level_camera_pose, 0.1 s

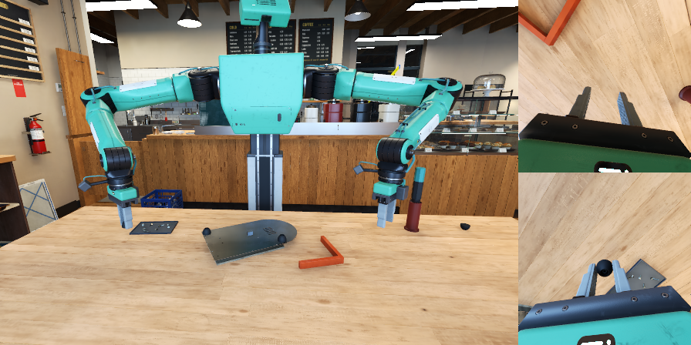R -427 347 733, -1 100 0, -75 0 66, 27. L 371 320 681, 0 100 0, 74 0 67, 46. Base. Camera 431, 0 24 97, 100 1 0
R393587433499600500425500566027 L593580420500600500574500567046 B500500500

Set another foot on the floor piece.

R404587430500600499419500559015 L606580418500600500556500583046
